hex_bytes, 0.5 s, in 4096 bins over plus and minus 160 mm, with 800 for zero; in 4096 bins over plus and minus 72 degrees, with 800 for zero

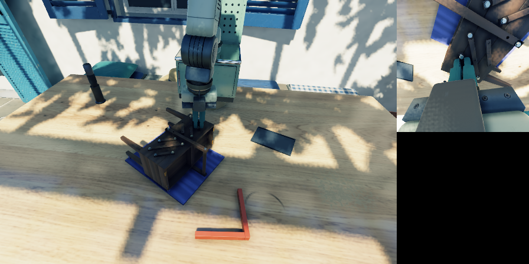R 5 371 466, 0 100 4, -100 0 -1, 8. Camera 502, 1 66 75, 100 -1 0

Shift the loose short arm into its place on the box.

7FC8057B6800800800F00
